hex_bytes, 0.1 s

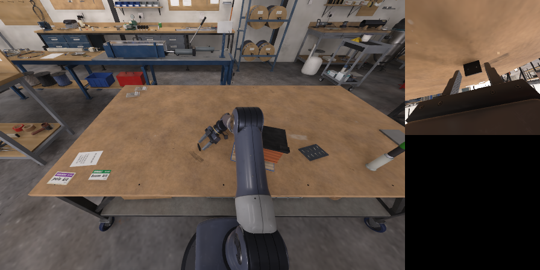R -1 665 566, -67 70 -25, 35 0 -94, 56. Base. Head 0 45. Camera 698, 0 71 70, 100 0 0

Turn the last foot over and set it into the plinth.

7FE7FF8388008008007CB800800800800800
